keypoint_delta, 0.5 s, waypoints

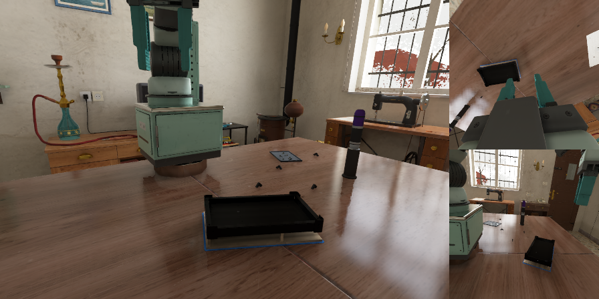R -82 -30 339, 0 100 0, -99 0 -12, 44. Camera 307, 0 27 96, 100 -2 0

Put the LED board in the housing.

R381520486498500481500500520
